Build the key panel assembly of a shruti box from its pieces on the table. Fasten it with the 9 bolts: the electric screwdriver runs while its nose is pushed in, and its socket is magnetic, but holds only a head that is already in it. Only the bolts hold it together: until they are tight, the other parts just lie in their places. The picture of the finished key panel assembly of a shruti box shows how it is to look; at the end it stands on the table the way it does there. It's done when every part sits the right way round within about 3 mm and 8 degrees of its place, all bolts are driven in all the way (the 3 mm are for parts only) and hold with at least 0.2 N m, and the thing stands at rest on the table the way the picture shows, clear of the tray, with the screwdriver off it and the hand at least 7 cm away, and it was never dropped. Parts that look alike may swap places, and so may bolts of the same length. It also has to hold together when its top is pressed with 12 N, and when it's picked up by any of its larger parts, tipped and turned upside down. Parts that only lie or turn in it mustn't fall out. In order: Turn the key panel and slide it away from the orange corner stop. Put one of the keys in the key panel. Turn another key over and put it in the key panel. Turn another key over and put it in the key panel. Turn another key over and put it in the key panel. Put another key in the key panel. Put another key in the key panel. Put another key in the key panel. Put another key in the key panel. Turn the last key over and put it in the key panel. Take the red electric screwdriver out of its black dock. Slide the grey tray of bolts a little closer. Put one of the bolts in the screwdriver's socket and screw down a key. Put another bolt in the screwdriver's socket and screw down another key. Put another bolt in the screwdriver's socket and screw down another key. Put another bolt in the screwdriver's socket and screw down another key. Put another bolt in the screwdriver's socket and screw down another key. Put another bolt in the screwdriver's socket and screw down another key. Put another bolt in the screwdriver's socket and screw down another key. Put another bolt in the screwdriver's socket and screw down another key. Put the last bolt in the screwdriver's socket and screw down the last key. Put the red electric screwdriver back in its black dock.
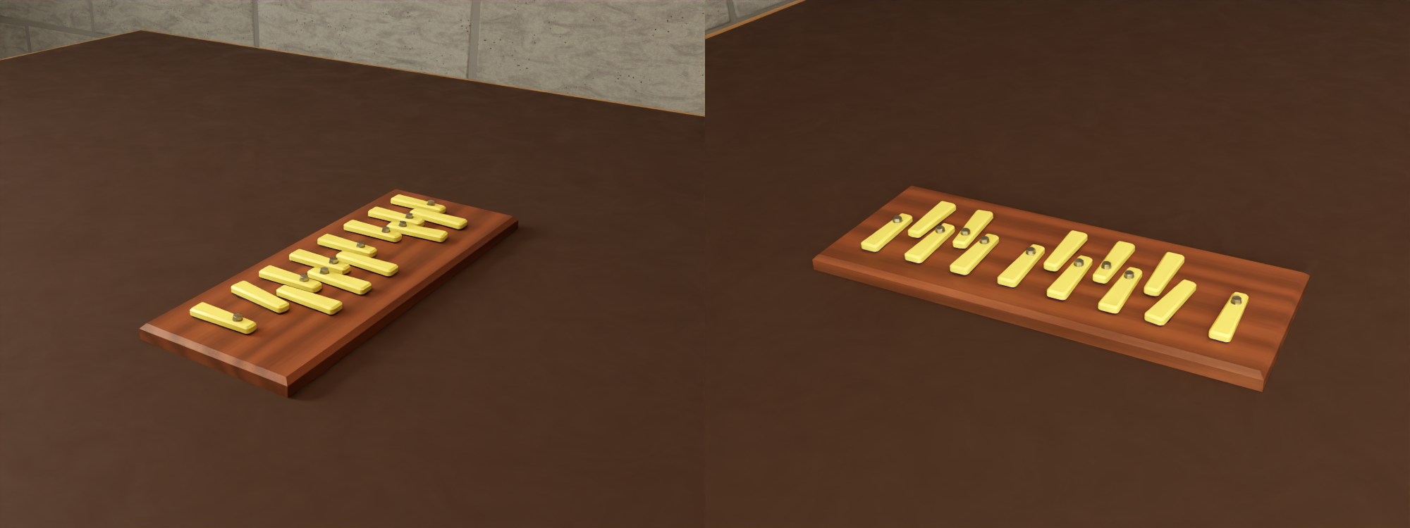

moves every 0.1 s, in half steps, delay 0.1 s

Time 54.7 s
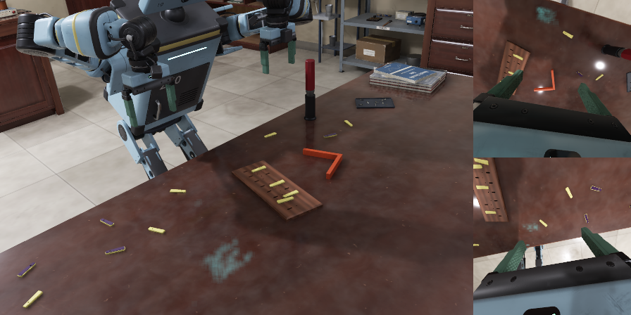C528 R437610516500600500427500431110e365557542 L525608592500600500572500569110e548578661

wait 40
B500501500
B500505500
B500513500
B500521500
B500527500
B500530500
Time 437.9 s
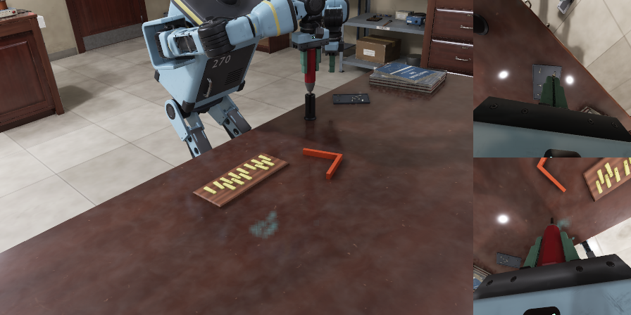C528 R550617604499600500408499460033e477580587 L585651698499600500529500596002e596587773

B499461500
B500461500
B500461500
B500461500
B500462500
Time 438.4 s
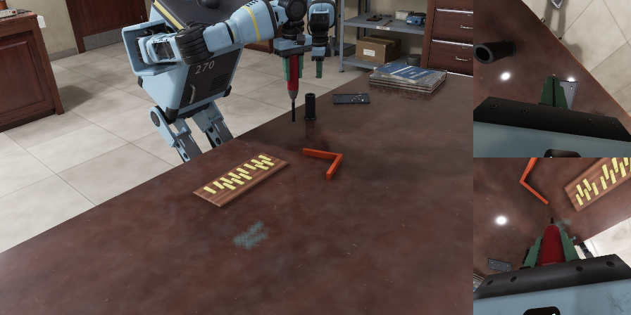C528 R534617589499600500408499460033e461580572 L570651683499600500529500596002e581587759

B500463500
B499464500
B499465500
B500467500
L500500500 B500468500
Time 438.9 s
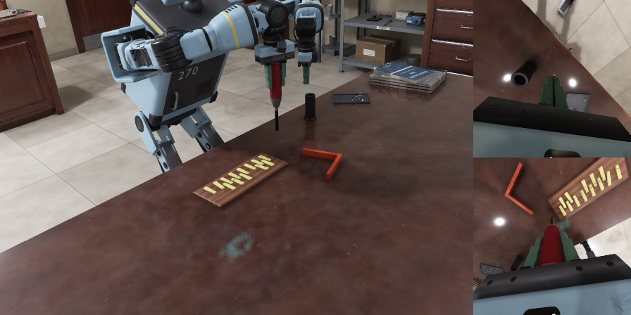C528 R519617575499600500408499460033e446580559 L555651669499600500529500596002e566587745

B500470500
B500472500
B500475500
B500478500
B500480500
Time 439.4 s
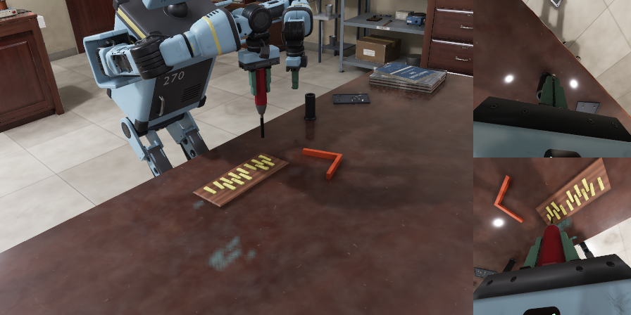C528 R507617564499600500408499460033e435580547 L543651658500600500529500596002e555587734

B500483500
B500485500
B500488500
B500491500
B500494500
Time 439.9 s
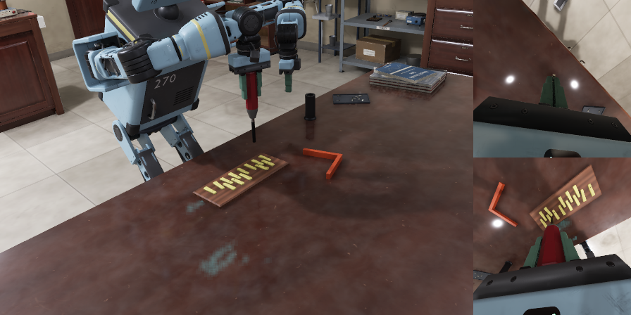C528 R501617558499600500408499460033e428580541 L537651651500600500529500596002e548586727

hold
hold
hold
hold
hold
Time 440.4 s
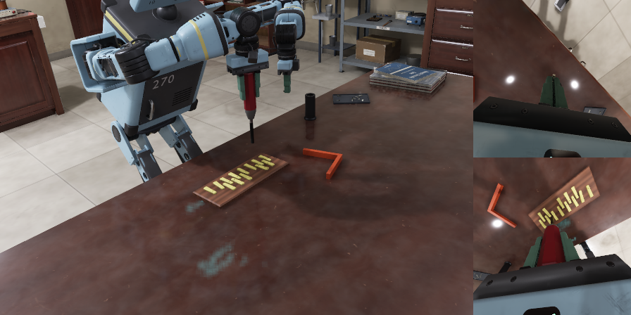C528 R500617557499600500408499460033e427580540 L536651651499600500529500596002e547587726

hold
hold
hold
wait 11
L500500500500500500508
L495502491501498502500
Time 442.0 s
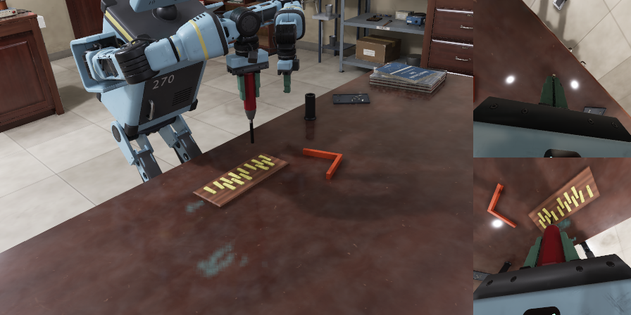C528 R500617557499600500408499460033e427580540 L536651651499600500529500596002e547587726

L490506478502494506500
L482508459503490512500
L475512441502488516500
L468514424504486522500
L465516412505484524500e518492401
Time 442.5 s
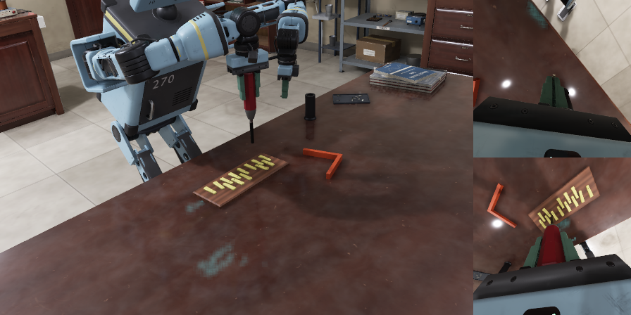C528 R500617557499600500408499460033e427579540 L531653640489599502521500598002e550585716

L463518406503482526500
L463520404501480527500
L463518404500478531500e501522416
Re500500500 L461516407500474537500
L461514407496468545500e498544442
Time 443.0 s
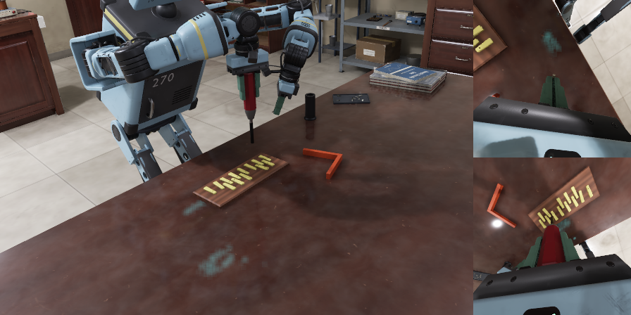C528 R500616557499600500408499460033e427579540 L521657614463593501502500600002e553587689

L461514407494462554500
L464504402489458557500
L464508402485458558500
L466510400479456558500
L469508397474456557500e480594487
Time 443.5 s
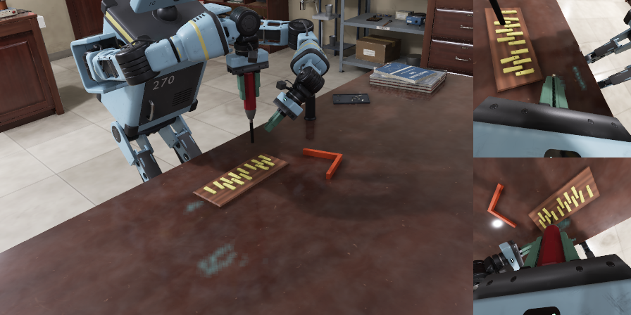C528 R500617557499600500408499460033e428580540 L511660587426562474467500594002e552604677

L472506400470456554500
L473506404468458550500
L475504418472464539500
L478498429477472527500
L477498448484482517500
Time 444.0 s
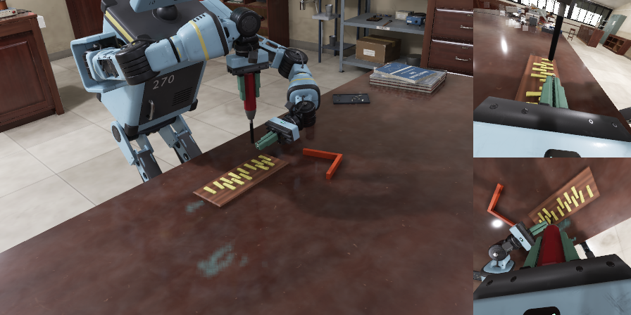C528 R500617557499600500408499460033e427580540 L503662562424516437436499577002e543630672

L478498465490490509500
L483498478
L489496489
L495498495
hold
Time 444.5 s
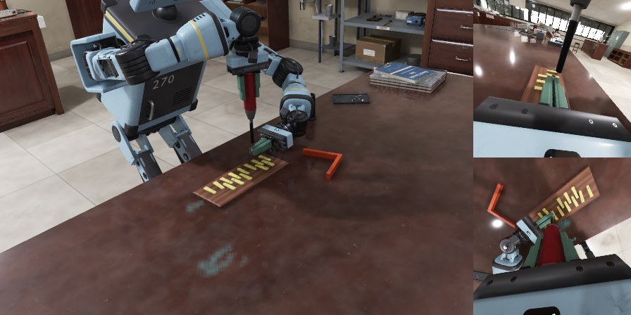C528 R500617557499600500408499460033e427580540 L498661554428507431431500572002e538638667

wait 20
R500498500
R499500496
R498502494
R496504493
R495504491
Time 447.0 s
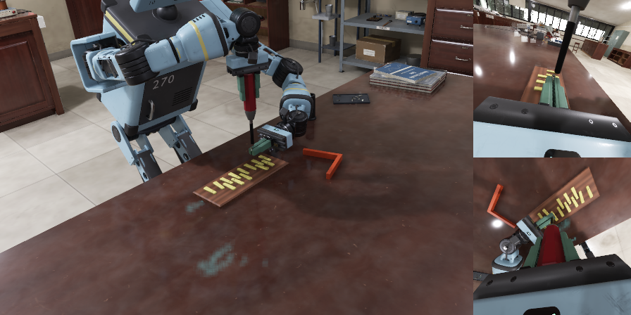C528 R500618556499600500408499460033e427580540 L498661554428508431431500572002e538638667

R495506491
R496506495 L498498501
R498508499
R498508499
R498508501
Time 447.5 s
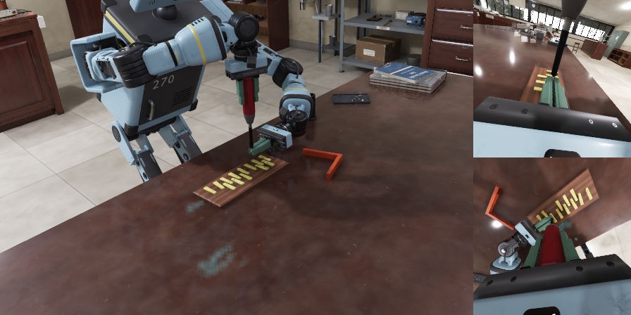C528 R499620554499600500408499460033e426582539 L498661554428508431431500572002e538638667

R500510500
R501512502
R500514500
R500512500
L500492500499500502500
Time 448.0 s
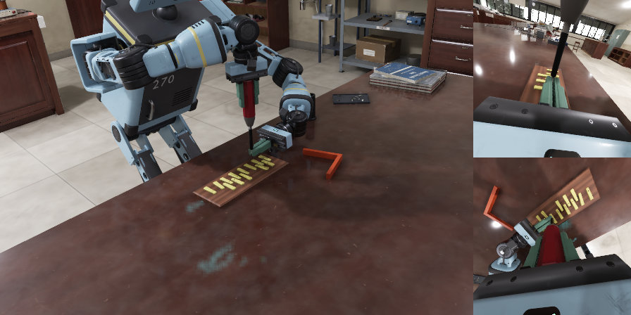C528 R499622554499600500408499460033e426583538 L498662554428509431431500572003e538638667

R500504500 Le502494499
R501500502 L500494500499500502508
R501496502 L499494498498498501500
R501494502
hold
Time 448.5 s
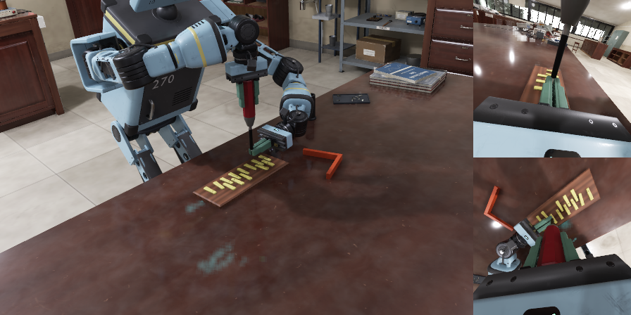C528 R499622554499600499408499460033e426582538 L498661554428508431431499572003e538637667

hold
hold
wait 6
R498498501
R498496501
R501492502
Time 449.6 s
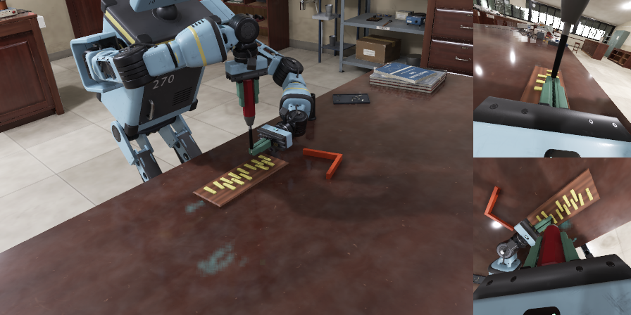C528 R499621554499600499408499460033e426582539 L498661554428508431431500572003e538637667

R501492502
R501492502
hold
hold
hold
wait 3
